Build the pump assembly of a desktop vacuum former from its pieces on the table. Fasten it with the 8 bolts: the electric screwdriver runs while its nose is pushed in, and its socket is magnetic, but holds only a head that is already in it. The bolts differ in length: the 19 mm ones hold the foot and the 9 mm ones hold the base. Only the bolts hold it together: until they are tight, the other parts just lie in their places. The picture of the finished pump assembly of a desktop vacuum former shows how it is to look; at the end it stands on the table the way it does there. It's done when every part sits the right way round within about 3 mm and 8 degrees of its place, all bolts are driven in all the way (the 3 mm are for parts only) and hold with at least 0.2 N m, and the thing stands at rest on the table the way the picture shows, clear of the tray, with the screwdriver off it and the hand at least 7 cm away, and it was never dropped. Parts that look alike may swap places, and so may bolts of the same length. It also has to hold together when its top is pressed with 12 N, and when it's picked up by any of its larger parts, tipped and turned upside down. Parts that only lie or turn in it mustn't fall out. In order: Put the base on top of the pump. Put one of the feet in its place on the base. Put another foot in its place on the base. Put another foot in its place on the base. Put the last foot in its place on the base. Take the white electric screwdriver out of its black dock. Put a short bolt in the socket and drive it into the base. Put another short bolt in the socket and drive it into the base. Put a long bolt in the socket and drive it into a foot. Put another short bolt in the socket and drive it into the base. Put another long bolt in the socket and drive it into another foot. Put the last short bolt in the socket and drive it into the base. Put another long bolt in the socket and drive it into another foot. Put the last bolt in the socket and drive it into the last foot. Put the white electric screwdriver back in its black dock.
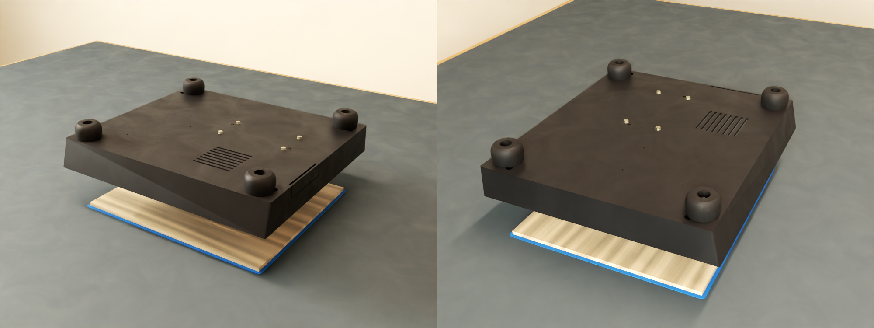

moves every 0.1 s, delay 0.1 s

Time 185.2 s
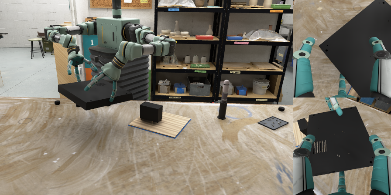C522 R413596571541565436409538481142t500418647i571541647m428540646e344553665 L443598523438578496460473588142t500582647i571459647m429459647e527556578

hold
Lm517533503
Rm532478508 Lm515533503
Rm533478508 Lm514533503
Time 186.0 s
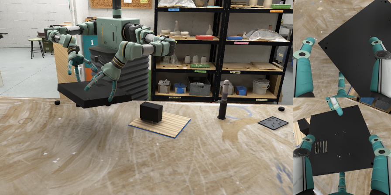C522 R413596571541565436409538481142t500418647i571541647m427542645e344553665 L442598523437578495460473587142t500582647i571459647m435460648e527556578

Lm508532502
Rm536475508 Lm508532503
Lm508532503
Lm508532503
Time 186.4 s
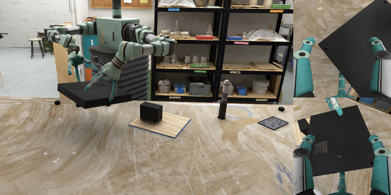C522 R413596571541565436409538481142t500418647i571541647m427543645e344553665 L442598523437578495460473587142t500582647i571459647m432459647e527556578

Rm536474508 Lm509532503
Lm509532503
hold
hold
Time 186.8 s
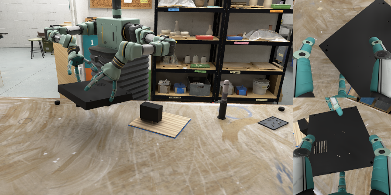C522 R413596571541565436409538481142t500418647i571541647m428542646e344553665 L442598523437578495460473588142t500582647i571459647m429459646e527556578

Rm535474507
Lm512533504
Lm513533505
hold
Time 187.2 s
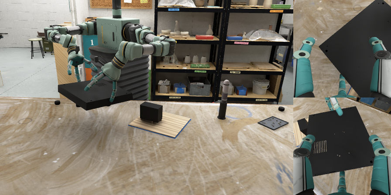C522 R413596571541565436409538481142t500418647i571541647m429541647e344553665 L442598523437578496460473588142t500582647i571459647m427459646e527556578

Lm514533505
Lm515533505
Rm534474506 Lm516534505
hold
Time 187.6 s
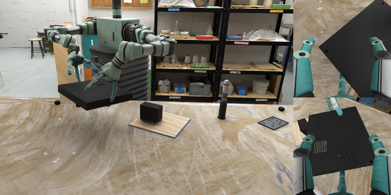C522 R413596571541565436409538481142t500418647i571541647m430541647e344553665 L442598523437578496460473588142t500582647i571459647m426458645e527556578

Lm517534505
Lm517534505
Lm517534505
Lm518534505
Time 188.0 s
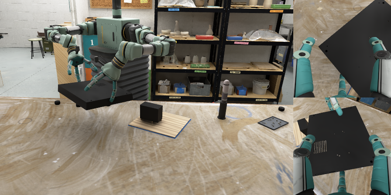C522 R413596571541565436409538481142t500418647i571541647m430541647e344553665 L443598523437578496460473588142t500582647i571459647m427459646e527556578

hold
Rm533475506
Lm518534505
hold
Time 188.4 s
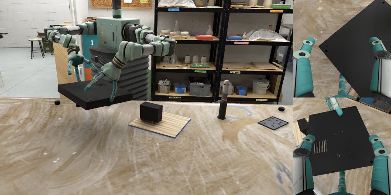C522 R413596571541565436409538481142t500418647i571541647m430541647e344553665 L443598523438578496460473588142t500582647i571459647m428459646e527556578

Lm519534505
B499501502
B496507511
B490517526
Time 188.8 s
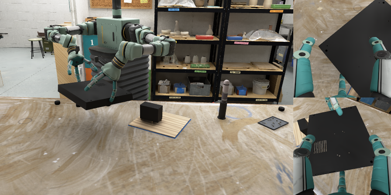C522 R413596571541565436409538481142t500418647i571541647m429541647e345553665 L443598523438578495460473588142t500582647i571459647m428459646e528556578

R511495496 Lm519534505 B483528543
Rm533475506 B476536557
Lm519534505 B472541565
B471543567
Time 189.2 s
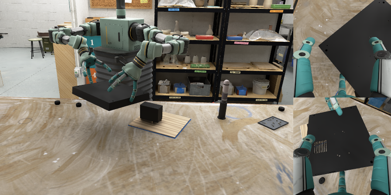C522 R439596566548565441412538471142t500418647i571541647m429541647e362553650 L474598521439578488450474583142t500582647i571459647m429459646e554556586

Rm532475506 B473541564
Lm518533505 B477535556
Rm532475506 B483526543
B490516526
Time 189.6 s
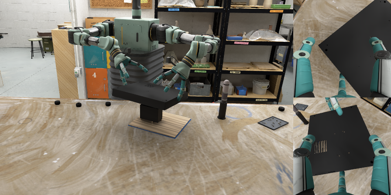C522 R488596564557566451419537455142t500418647i571541647m429541647e393553632 L531598526441577477436473572142t500582647i571459647m429459647e594556604

hold
hold
Rm533476506 Lm517533505
hold
